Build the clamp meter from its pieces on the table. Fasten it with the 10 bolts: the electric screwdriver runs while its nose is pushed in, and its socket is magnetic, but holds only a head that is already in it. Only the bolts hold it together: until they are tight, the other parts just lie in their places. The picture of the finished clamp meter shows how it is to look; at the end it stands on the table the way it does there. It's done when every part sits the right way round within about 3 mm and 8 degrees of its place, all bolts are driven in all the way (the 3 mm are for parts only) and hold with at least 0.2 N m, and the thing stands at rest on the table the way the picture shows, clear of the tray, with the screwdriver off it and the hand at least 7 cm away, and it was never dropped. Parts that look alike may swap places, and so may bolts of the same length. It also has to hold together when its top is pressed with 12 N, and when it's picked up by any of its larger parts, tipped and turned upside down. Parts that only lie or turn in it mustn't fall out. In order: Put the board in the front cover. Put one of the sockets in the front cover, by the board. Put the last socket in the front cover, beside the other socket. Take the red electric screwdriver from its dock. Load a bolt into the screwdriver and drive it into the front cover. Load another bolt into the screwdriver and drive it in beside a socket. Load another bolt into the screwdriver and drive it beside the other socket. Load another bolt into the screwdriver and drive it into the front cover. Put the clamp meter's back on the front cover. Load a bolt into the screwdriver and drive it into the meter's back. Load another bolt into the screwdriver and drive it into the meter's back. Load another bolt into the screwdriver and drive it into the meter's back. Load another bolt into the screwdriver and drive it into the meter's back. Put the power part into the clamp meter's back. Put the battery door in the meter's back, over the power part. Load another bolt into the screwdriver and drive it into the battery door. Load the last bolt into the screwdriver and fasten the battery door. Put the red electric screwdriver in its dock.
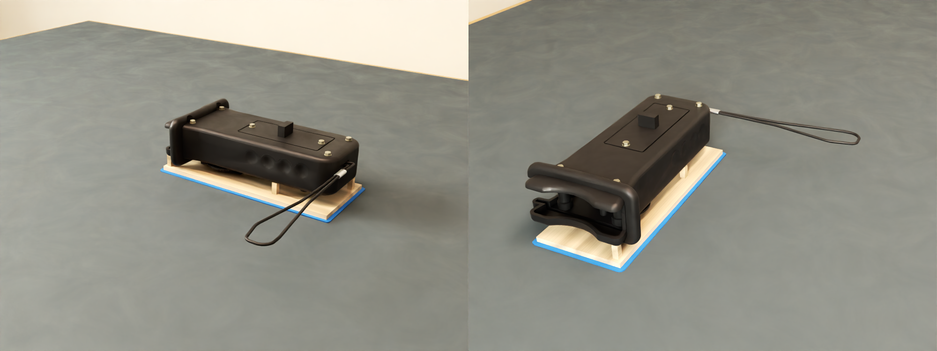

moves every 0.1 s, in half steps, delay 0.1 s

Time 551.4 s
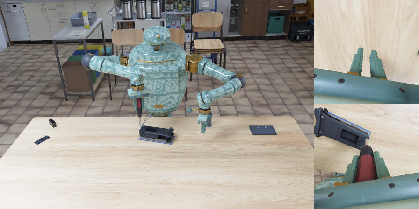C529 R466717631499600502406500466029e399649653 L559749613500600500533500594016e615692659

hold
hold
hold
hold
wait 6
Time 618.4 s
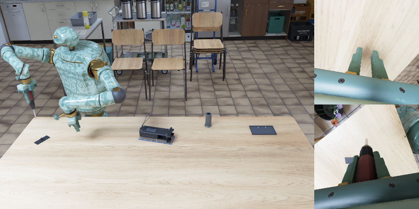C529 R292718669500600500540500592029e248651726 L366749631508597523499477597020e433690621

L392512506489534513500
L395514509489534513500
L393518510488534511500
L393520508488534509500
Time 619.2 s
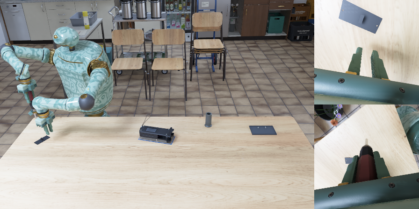C529 R292718669500600500540500592029e248651726 L320757634502600505551495586020e389695617

L435510504491522504500
L461506501495514503500
L482502500497506503500
hold
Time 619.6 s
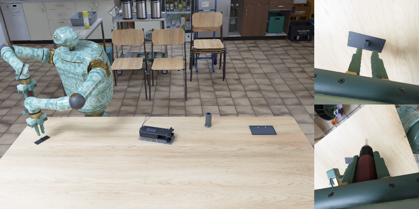C529 R292718669500600500540500592029e248651726 L310758635500600500560500580020e380695620

hold
hold
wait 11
L500502502
L499508502e499512506
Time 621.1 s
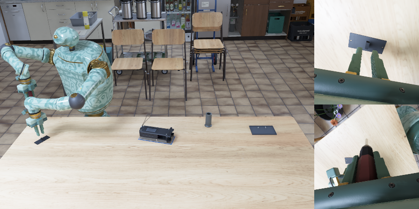C529 R292718669500600500540500592029e248651726 L310759635500600500560500580020e380695620

L499518502
L499530502
L499538502
L498534500
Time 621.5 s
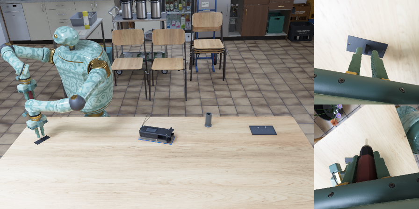C529 R292718669500600500540500592029e248650726 L309764635500600500560500580020e379698621

L500524500498502500500
L502514501
L500506502
hold
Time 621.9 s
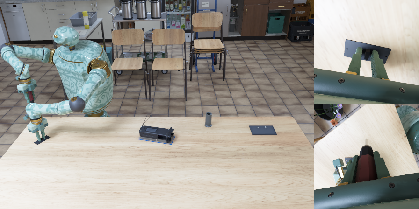C529 R292718669500600500540500592029e248650726 L309769635500600499561500579020e379701622

hold
L500498502500500500480
hold
hold
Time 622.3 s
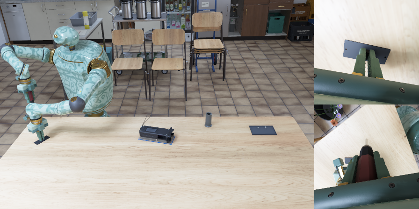C529 R292718669500600500540500592029e248650726 L309769635500600500561500579007e379701623

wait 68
R497496505 L502496500
R492494508 L502490500
R476492520 L500472502
R455488536 L500448502
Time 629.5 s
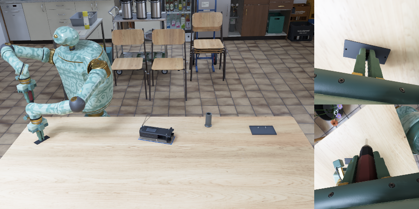C529 R291718670500600500539500592029e246650729 L309767635500600500561500579007e379700622

R439492546 L500426502
R436500549 L499408502
R448504540 L500404502
R469502526 L504410501
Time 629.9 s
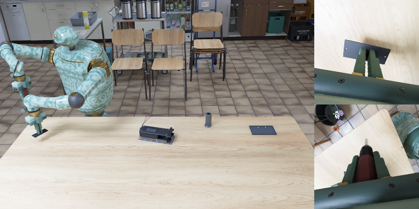C529 R278717680501600499540500592029e239651742 L309750635499600499561501579007e379689619

R487500514 L504426501
R497498505 L500454502
L499476502
hold
